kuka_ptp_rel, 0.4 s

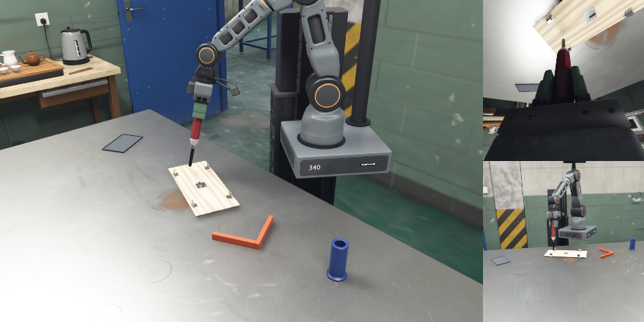R joints 98 7 123 11 38 -13, 28 -396 978, 8 -22 -97, 100 -3 9, 28. Torso joints 480. Base. Camera 1313 -375 1477, -88 8 -47, 9 100 -2

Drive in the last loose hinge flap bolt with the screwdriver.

PTP_REL {A1 -4.20, A2 2.68, A3 -6.70, A4 -9.38, A5 14.50, A6 11.42}
GRIP(0.0)
